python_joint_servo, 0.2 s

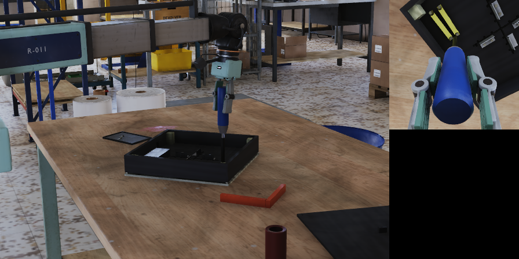R joints -17 90 162 162 1 -98 2, 770 218 194, -14 -2 -99, -25 97 1, 31. Torso joints 685. Base. Camera 16 -1396 583, 37 90 -25, 92 -39 -2
arm.servo_j([-0.290, 1.576, 0.162, 0.162, 0.011, -1.715, 0.037])
arm.gripper.move(0.031)
torso.move(0.685)
base.move(0.000, 0.000, 0.000)

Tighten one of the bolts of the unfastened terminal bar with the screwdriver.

arm.servo_j([-0.292, 1.577, 0.162, 0.162, 0.002, -1.719, 0.039])
arm.gripper.move(0.022)
